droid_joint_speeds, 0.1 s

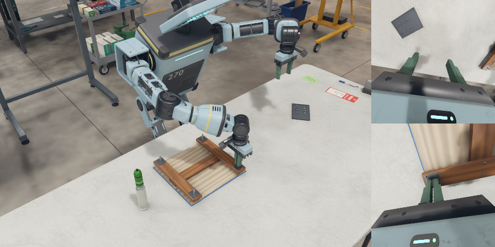R joints 107 12 -99 58 -90 77 -42, 614 -96 59, -1 0 -100, -100 2 1, 4. L joints 122 62 -81 106 97 -103 45, 471 341 282, 0 0 -100, 0 -100 0, 69. Torso joints 418. Base. Camera 1375 -924 1122, -65 47 -60, 61 79 -4

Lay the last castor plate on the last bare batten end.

[0.15, 0.10, 0.05, 0.20, 0.05, 0.13, 0.07, 1.00, 0.00, 0.00, 0.00, 0.01, 0.00, 0.00, 0.01, 0.37, 0.000, 0.000, 0.000, 0.00]
